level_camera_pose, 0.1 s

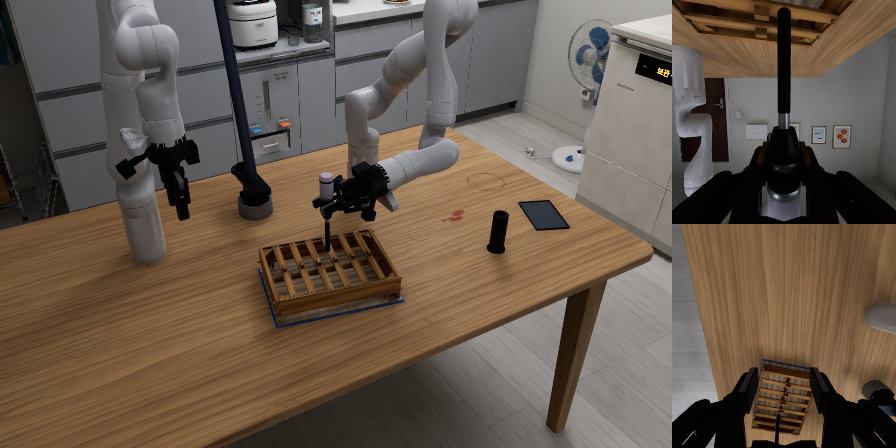R -320 624 1038, 1 100 1, -48 0 88, 56. L -29 712 1173, -86 17 -48, 48 0 -88, 31. Camera 955, -1 55 84, 100 1 0
R420656510501600501452500588056 L493678543414517452548500412031

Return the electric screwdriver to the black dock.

L493678543414517452548500412000
